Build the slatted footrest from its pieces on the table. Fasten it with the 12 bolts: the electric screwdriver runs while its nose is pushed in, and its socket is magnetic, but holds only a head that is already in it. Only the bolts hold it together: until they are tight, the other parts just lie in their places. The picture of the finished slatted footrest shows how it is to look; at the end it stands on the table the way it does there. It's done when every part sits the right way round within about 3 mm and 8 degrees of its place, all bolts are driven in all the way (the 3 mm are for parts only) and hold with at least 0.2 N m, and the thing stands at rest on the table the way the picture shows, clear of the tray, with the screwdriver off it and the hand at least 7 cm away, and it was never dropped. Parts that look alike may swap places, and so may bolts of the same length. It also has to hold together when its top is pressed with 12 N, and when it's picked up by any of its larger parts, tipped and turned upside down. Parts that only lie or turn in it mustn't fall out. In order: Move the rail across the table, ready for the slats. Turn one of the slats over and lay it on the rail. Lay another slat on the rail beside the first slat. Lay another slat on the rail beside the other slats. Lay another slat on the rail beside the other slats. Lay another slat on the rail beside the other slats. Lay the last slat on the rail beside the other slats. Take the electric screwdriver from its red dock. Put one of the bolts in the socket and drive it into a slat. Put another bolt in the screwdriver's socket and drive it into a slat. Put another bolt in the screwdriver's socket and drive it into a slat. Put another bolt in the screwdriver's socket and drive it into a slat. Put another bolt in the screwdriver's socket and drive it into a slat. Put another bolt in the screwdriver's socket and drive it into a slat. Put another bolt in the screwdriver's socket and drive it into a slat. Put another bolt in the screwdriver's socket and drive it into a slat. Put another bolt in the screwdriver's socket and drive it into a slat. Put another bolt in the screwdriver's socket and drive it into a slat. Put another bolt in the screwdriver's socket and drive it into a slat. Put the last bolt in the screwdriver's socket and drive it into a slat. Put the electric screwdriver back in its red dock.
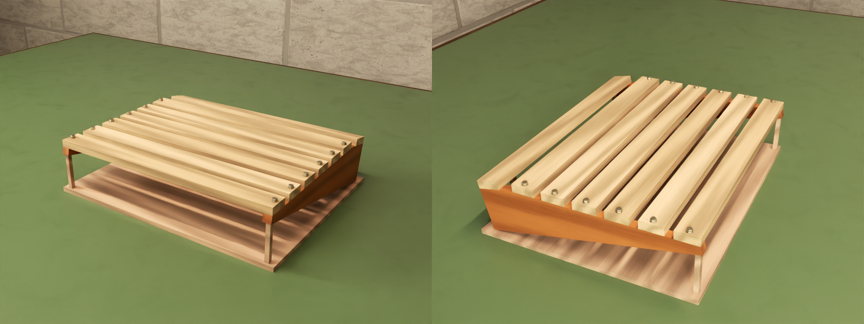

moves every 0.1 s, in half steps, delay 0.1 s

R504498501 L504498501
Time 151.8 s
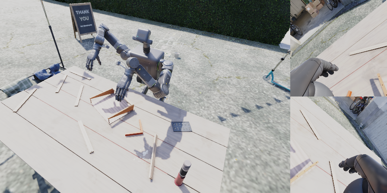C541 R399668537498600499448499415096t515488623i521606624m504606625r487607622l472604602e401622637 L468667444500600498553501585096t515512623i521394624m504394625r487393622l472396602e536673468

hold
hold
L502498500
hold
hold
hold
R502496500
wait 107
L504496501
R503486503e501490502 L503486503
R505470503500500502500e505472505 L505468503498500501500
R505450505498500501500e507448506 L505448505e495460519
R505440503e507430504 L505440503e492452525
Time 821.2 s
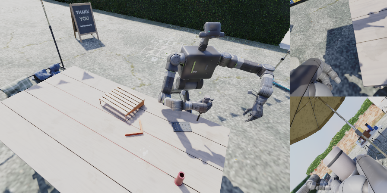C541 R604661432589493545543486411000t535562604i520536574m505536574r491531572l479530570e541712497 L685704434483596523521481596022t515479624i515427625m506457574r490460566l479461560e742648513

B476436439
B475434437
B474433436
B474433435
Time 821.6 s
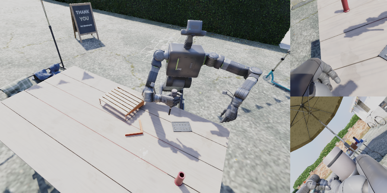C541 R562661443595493530529485405000t535562604i520535574m505536574r491531572l479530570e514712513 L641704431487596525536481591022t515479624i515427625m506457574r490460566l479461560e716648502

B474434436
B476436439
B478440444
B480445447
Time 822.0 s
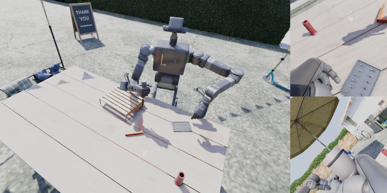C541 R510660466599493510509485401000t535562604i520535573m505536574r491531571l479530570e474712548 L586704438492596527554481582022t515479624i515427625m506457574r490460566l479461560e668648491

Rt498513492 B482451452
B484456458
Ri500509478 B487464466
B490472474
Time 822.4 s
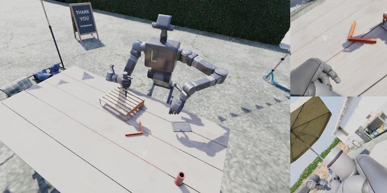C541 R481660485600493498497485401000t535562605i520535573m505535574r491531571l479530570e456712571 L553704448496596528564481575022t515479624i515427625m506457574r490460566l479461560e641648490

B493480481
Rt498513491 B496489490
Ri501509478
Rl499509475
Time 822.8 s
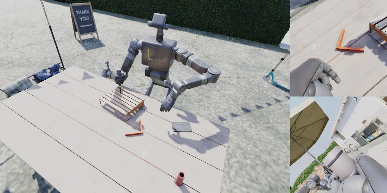C541 R473660491600493494493485401000t534562604i519535573m505535574r491531571l479530570e452712578 L543704452497596528566481572022t515479624i515427625m506457574r490460566l479461560e633648491

hold
Rt499512492
hold
hold
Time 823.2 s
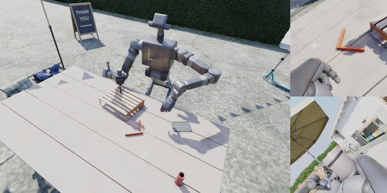C541 R474660491600493494493485401000t534562604i519535573m505535574r491531571l479530570e452712578 L544704451496596528566481572022t515479624i515427625m506457574r490460566l479461560e634648491

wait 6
Rt499512493
Ri502509478
hold
hold
hold
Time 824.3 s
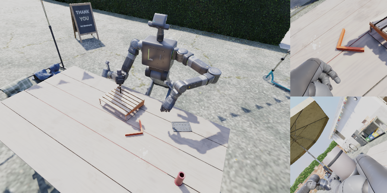C541 R474660491600493494493485401000t535562605i520535573m505536574r491531571l479530570e452712578 L544704451496596528566481572022t515479624i515427625m506457574r490460566l479461560e633648491

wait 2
Lt500505501i500494501
Ri501509478 Lt500516502i500483502
Rt498512492 Lt500526500i500476500
Lt501527498i501475497
Lt501519497i501483497
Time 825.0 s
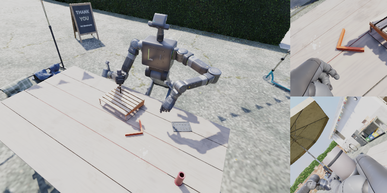C541 R474660491600493494493485401000t535562604i520535573m505536574r491531571l479530570e452712578 L544704451496596528566481572051t515498626i515407626m506457574r490460566l479461560e634648491

hold
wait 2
Ri501510479
Rt497512493
hold
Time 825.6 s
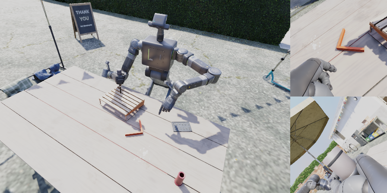C541 R474660491600493494493485401000t534562604i520535573m505536574r491531571l479530570e452712578 L544704451496596528566481572072t515512623i516394624m506457574r490460566l479461560e633648491

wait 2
Rl498508475 Le500518502
Rt498512492 Le499536504
Le497544505
Le495542505
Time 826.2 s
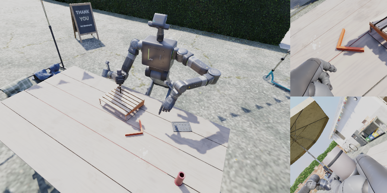C541 R474661491600493494493485401000t534562604i520535573m505536574r491531571l479530570e452712578 L544704451496596528566481572072t515512623i516394624m506457574r490460566l479461560e633654491

Rl499509475 Le493544504
Le491546504
Rt499512493 Le490548506
Le486548507
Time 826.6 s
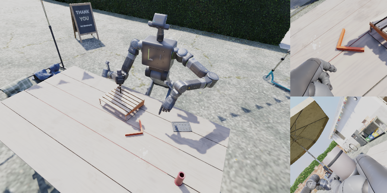C541 R474661491600493494493486401000t534562604i520535573m505536574r491531571l479530570e452712578 L544704451496596528566481572072t515512623i516394624m506457574r490460566l479461560e632662493

Le484550508
Le479552509
Le477554509
Le473554510
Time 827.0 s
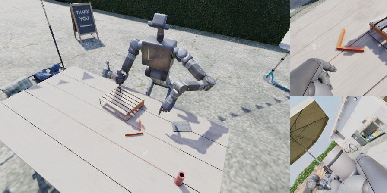C541 R474660491600493494493485401000t535562605i520535573m505536574r491531571l479530570e452712578 L544704451496596528566481572072t515512623i516394624m506457574r490460566l479461560e629670494

hold
Le489518503
hold
hold
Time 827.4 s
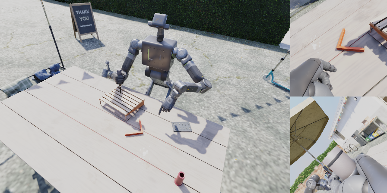C541 R474661491600493494493485401000t535562605i520535573m505536574r491531571l479530570e452712578 L544704451496596528566481572072t515512623i516394624m506457574r490460566l479461560e626678496

hold
Rt498513492
hold
R502496500500500500500 L504498501498498500500t500491502i500509502
R510496494500498498500i501510480 L513498499498494500500t500486502i500515502
R523496483500498494500t498513491e513502489 L528498495495488497500t500485500i500516498
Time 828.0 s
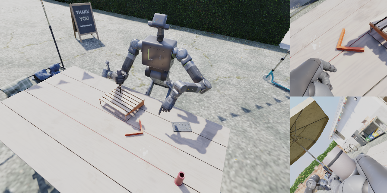C541 R474660490600492494493486401000t535562605i520535573m505536574r491531571l479530570e452712578 L545704451496596527566482573065t516508624i516399625m506457574r490460566l479461560e627678496

R541494469500496485500e512500486 L546498489493480496500t499489496i499512493
R558494459501494480500e506498485 L564498483489470495500t499491491i499511486
R570494450500492475500e505494479 L577500480485462492500t500489483i500511485
R578494443501494471500e509492471 L588502479484460492500t501491486i502510489
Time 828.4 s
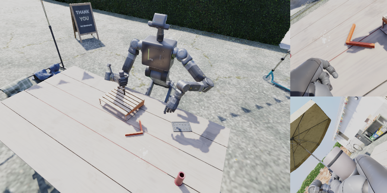C541 R483659484598481498495486401000t535562604i520535573m505536574r491531571l479530570e454711574 L555704448495598521552485584039t515491619i515419615m506457574r490460566l479461560e636674501

R579490439501494469500e517488463 L592500478484458492500t501490490i502510495
R576492443501494471500m499505477e523488458 L594500478485458492500t501489496i501509499
R571492448500494475500e535490457 L592498478484458490500t501490499i501512500
R558496459501496480500 L585498480484460490500t501490500i501505500
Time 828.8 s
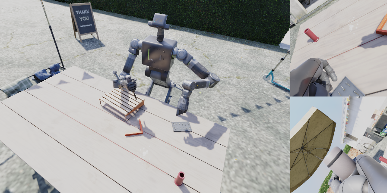C541 R497658473593463502497487401000t535562604i519535573m505535574r491531571l479530570e458710568 L572705443496599511529491595022t516480607i517430608m506457574r490460566l479461560e645668507

R540494471501496486500 L575498482485464492500i501505500
R523496483502498492500t498512493m500505477 L561500486489470493500t500495500i500503500
R510494494 L544498490491478496500t500500499i500501500
L526496494495486497500t500505499i500502499m500500499r500500499l500500499
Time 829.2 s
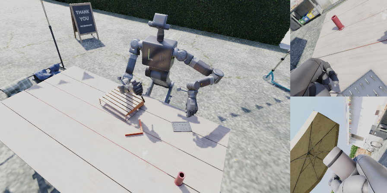C541 R506657466588452505499488401000t535562604i519535573m505535574r491531571l479530570e466709562 L590705438500600500502500600008t517470607i518437608m506457574r490460566l479461560e652660513

L511496499t500504500i500502500
Lt500502500m500500498r500499498l500500498
Li500502500
hold
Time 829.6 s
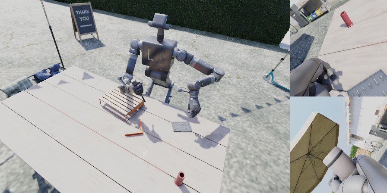C541 R506657466588452504499489401000t535562604i519535573m505535574r491531571l479530570e466709562 L592705437501600498497502600010t517473606i518440608m506457572r490459564l479461558e652659513

hold
R499496504498500500500
hold
hold
hold
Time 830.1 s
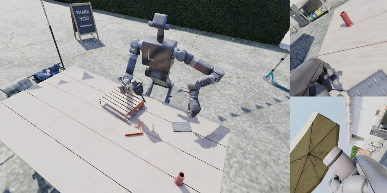C541 R506657466587452505498488401000t535562604i519535573m505535574r491531571l479530570e467709562 L592705437501600498498502600010t517473606i518440608m506457572r490459564l479461558e652660513

hold
hold
Rt499512492
hold
hold
Rm500505477
Rr498511475
hold
hold
hold
Rr499511475
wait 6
Rr499511475
Re485496500
Re465490501
R500496502e450484502 L500496502
Re446480501
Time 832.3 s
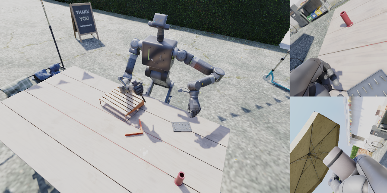C541 R506657466587452505499488401000t535562604i519535573m505535574r491531571l479530570e464708562 L592705437501600498498502600010t517473606i518440608m506457572r490459564l479461558e652660513

Re449478499
Re451476498
Ri501510481e461480499
Rr500511475
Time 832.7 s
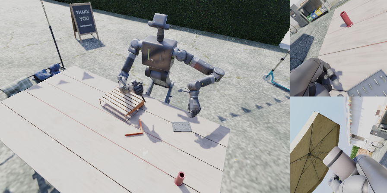C541 R506657466587451504498488401000t535562604i519535573m505535574r491531571l479530570e452704562 L592705437501600498498502600010t517473606i518440608m506457572r490459564l479461558e653659513

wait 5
Rt499511493r499511475
hold
hold
hold
Ri502510481
hold
hold
Ri501510481
hold
hold
hold
hold
L498502501500504500500
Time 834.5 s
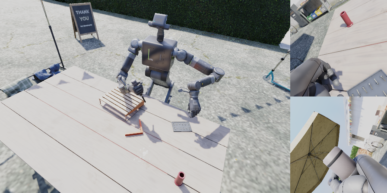C541 R506657466587452505498488401000t536562604i520535573m505535574r491531571l479530570e452703562 L592705437501600498498502600010t517473606i518440608m506457572r490459564l479461558e653659513

R497496503 L496510501500510500500t500498500i500499500m500500501r500501501l500500501
R497496505r498511475 L492524500500522500500t500497500i499497500m500500502l500500502
L488536499498534500500t500497500r500500502
L484550498498548500500i500498500m500500502
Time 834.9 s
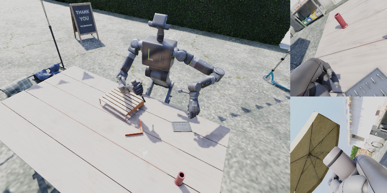C541 R505657466587452505498488401000t536562604i520535573m505535574r491531571l479530570e451703562 L591710436501600498511502599008t517471606i518437608m506457573r490460565l478461559e653659514

R499496504 L480562499500560500500r500500501
L480564499500560500500
Rr499511475 L480558499500556502500
R499496504 L484542500498544501500
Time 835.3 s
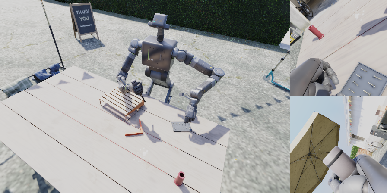C541 R505657466587452505498488401000t536562604i520535573m505535574r491531571l479530570e451703562 L586721436501600498545501589008t517470606i518437608m506457574r490460566l478461560e653661514

L488528499498530501500
L492516500498518500500
hold
hold
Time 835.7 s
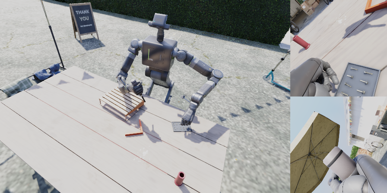C541 R505657466587452505498488401000t536562604i520535573m505535574r491531571l479530570e451704563 L584727435500600497562502579008t517470606i518437608m506457574r490460566l478461560e651665514

hold
hold
hold
hold
hold
hold
Rt498511493
hold
hold
Ri501510481r500511475
hold
hold
hold
Rr499511475
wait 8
L499498504
L496504507500500502500
L493512513
L489522518497500503500
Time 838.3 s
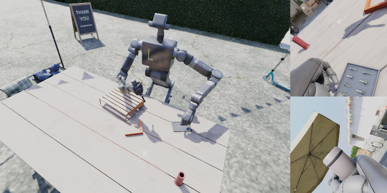C541 R505657466587452505498488401000t535562604i520535573m505535574r491531571l479530570e451703562 L583728436499600497562502579008t517470606i518437608m506457574r490460566l478461560e651665514

L484530521495500503500
Ri500510482 L485536519495500503500
Rr498511475 L486534515495500503500
L491526512
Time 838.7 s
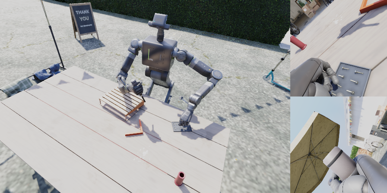C541 R505657466587452505498488401000t535562604i519535573m505535574r491531571l479530570e451703563 L581733439498600495562505579008t517470606i518437608m506457574r490460566l478461560e651667515

L496518509
L499510504
Ri501510481 L499504504
Rr499511475 L500500502
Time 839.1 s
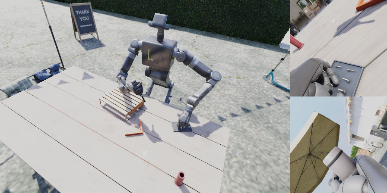C541 R505657466587452505498488401000t535562604i519535573m505535574r491531571l479530570e451703562 L580738440497600494562507579008t517470606i518437608m506457574r490460566l478461560e651670516

hold
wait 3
L499498504
L499500504
Ri502510481 L500502502
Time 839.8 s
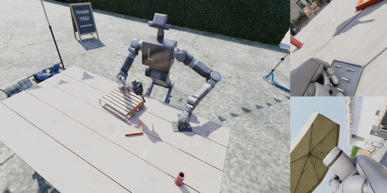C541 R505657466587452505498488401000t535562604i519535573m505535574r491531571l479530570e451703562 L580739440497600494562507579008t517470606i518437608m506457574r490460566l478461560e651670516

Rr500511475 L500504502
L500504502
L500506502
hold
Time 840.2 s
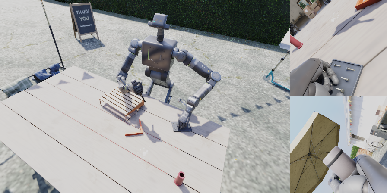C541 R505657466587452505498488401000t535562604i520535573m505535574r491531571l479530570e451703562 L580739440497600494561507579008t517470606i518437608m506457574r490460566l478461560e651671516

hold
Ri501510481
Rr499511475 Lt501500501
Lt500495500i500505500
L499504504
Lt500499500i500501500
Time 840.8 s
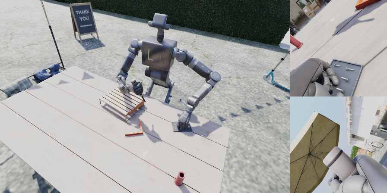C541 R505657466587452505498488401000t535562604i520535573m505535574r491531571l479530570e451703562 L580739440497600494561506579006t517469606i518439608m506457574r490460566l478461560e650671516

Lt501497499i500502499m500500498r500500498l500500499
L499502504t502496498i501504497m500500497r500500497l501500497
Lt502495498m500500497
L499502504t501496498i501504498m500500497r500500497
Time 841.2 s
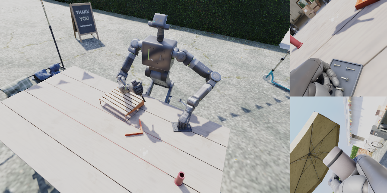C541 R505657466587452505498488401000t535562604i520535573m505535574r491531571l479530570e451703562 L580740440497600494562506579000t517463604i519443606m507457572r490460564l479461558e650671516

Lt500497500m500500497r500500497l501500498
L500500502t500498500i500502500m500500497l500500498
L500502502t500498500m500500497r500500497l500500498
Li500502500m500500497l500500498
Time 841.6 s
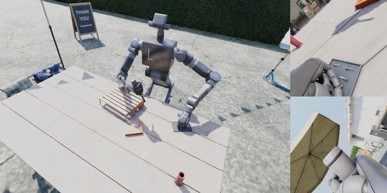C541 R505657466587452505498488401000t535562604i520535573m505535574r491531571l479530570e451703562 L580740440497600494561507579000t518460604i519445605m507457568r490460561l479461555e650671516

Lt500498500i500502500m500500497r500499497l500499498
Li500503500m500500497l500499498
Rr498511475 L501504502t500497500r500499498l500499498
Ri501510480 Lm500499498r500499498
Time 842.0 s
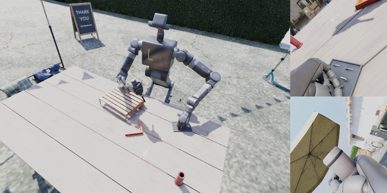C541 R505657466587452505498488401000t535562604i520535573m505535574r491531571l479530570e451703562 L580740440496600494561507579000t518460604i519446605m507457564r490459558l479460552e650671516

Ll500499499
Li501503499m500499499r500499499l500499499
Lm500499499r499499499
Rm501505477r499511475 Lr499498499
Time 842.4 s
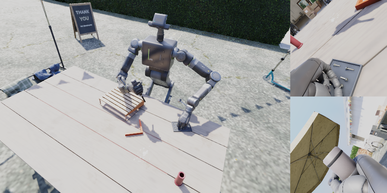C541 R505657466587452505498488401000t535562604i519535573m505535574r491531571l479530570e451703562 L580740440496600494561507579000t518460604i520446606m507455563r490458556l478458551e650671516

Lt500497499
hold
hold
Rm500505477
Le499512506
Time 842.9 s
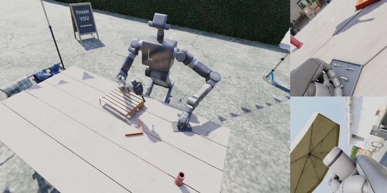C541 R505657466587452505498488401000t535562604i520535573m506535574r491531571l479530570e451703562 L580740440496600494561507579000t518459604i520446606m507455563r490457556l478458551e650671516

L499500504
L499494504
L499488504i500504499
L500480502t501497499
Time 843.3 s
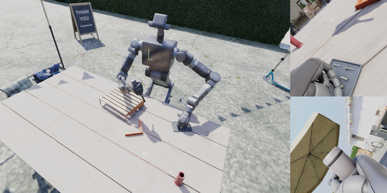C541 R506657466587452505498488401000t535562604i519535573m506535574r491531571l479530570e451704562 L580739440497600494562507579000t518459604i520446606m507455563r490457556l478458551e651672517

L500482502
L500488502t501496498i501504498
Rr500511475
Rt499511493
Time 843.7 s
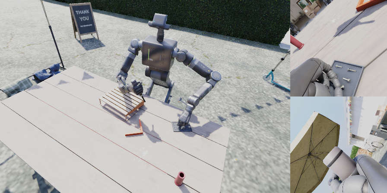C541 R505657466587452505498488401000t535562604i519535573m506535574r491531571l479530570e451704562 L580737440497600494561507579000t518460605i520447607m507455563r490457556l478458551e651671517

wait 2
Rm499505477r499511475
hold
L500496502
L500492502
L500488502i500505498
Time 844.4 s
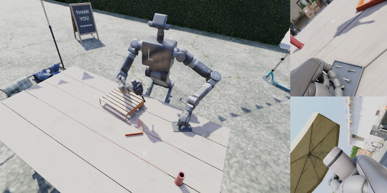C541 R505657466587452505498488401000t536562604i520535573m505535574r491531571l479530570e451704562 L580737440497600494562507579000t518459605i520447607m507455563r490457556l478458551e651670517

L500480502
Rm500505477 L497474503501500502500
L493466502509500506500t501495498
L484464504518500511500i501504497
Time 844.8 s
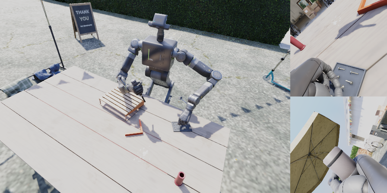C541 R505657466587452505498488401000t536562604i520535573m505535574r491531571l479530570e451704562 L579733440495600496561506579000t518460605i519447607m507455563r490457556l478458551e652668516

L476464506531502518500
R500496502 L467470510541502525500
R502496500i501510481 L460478513552502532500
R509498498 L455486514555500534500
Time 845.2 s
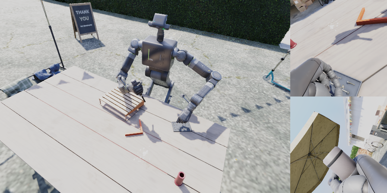C541 R506657466587452505498488401000t536562604i520535573m505535574r491531571l479530570e451704562 L573728443480595522562495578000t518459605i519447607m507455563r490457556l478458551e648671512

R517498496 L453488515559502537500
R529498491 L451488516559502537500
R541500485 L450488518557502537500
R549502484r498511475e531496477 L448490518557502535500
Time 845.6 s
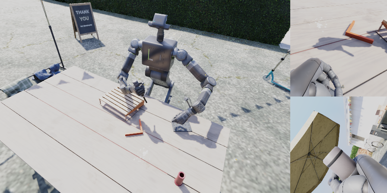C541 R511657464587451505499488401000t536562604i520535573m505535574r491531571l479530570e455704560 L562725447458571557566481573000t518459605i519447607m507455563r490457556l478458551e637681506

R554506483 L450492520557502535500
R556506481 L450492520557502535500
R557506479 L450492520557500535500t500496498
R557504479e539492475 L452490519554500532500i501505497
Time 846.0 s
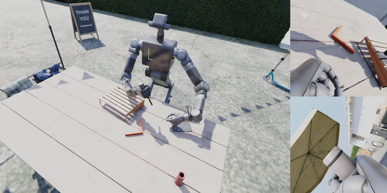C541 R522659459587451505499488401000t536562604i519535573m505535574r491531571l479530570e464703555 L551723452446531578573471562000t518459605i519447607m507455563r490457556l478458551e623689502

R557504479r499511475e532486473 L456488518547502528500
R554504481e524482471 L462482513536502521500
R548502483t498511494e519480474 L468478511523500514500
R540502487 L478478507513500507500
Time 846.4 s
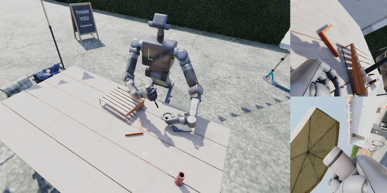C541 R533661455587451505499488401000t536562604i519535573m505535574r491531571l479530570e470701550 L543719455444501583578467553000t518459605i519447607m507455563r490457556l478458551e614693500

R529498493e510488484 L488480505
R517498498 L495486503
R506496500 L498492501
hold
